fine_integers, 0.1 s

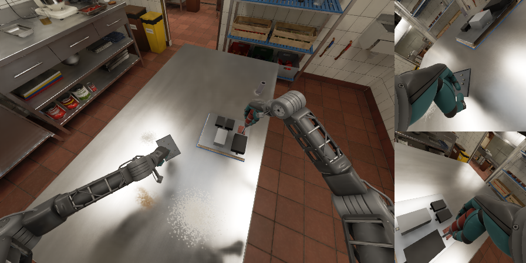R 619 -257 953, -5 1 -100, 98 20 -5, 27, tips 15 25 124, 24 66 125, 6 67 125, -10 43 56. L 471 177 792, 8 12 -99, -90 44 -2, 2, tips 17 -35 106, 18 -59 108, 6 -43 74, -10 -40 66. Base. Head 0 58. Camera 228 0 1475, 52 0 -85, 0 -100 0
61853,-25724,95326,-19564,-23954,350,2705,1539,2468,12422,2363,6617,12517,634,6729,12545,-1019,4283,5564,47105,17748,79210,-15937,25514,810,169,1726,-3473,10630,1812,-5949,10795,648,-4336,7430,-972,-4031,6593,0,0,0,13,10191

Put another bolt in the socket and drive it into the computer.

61886,-25729,95455,-19564,-23956,343,1218,1869,5562,11324,2138,4998,12023,618,5442,12093,-1015,4263,5572,48205,17797,79123,-18183,24128,772,142,1708,-3507,10660,1779,-5956,10797,639,-4343,7367,-970,-4032,6586,1,1,0,12,10201
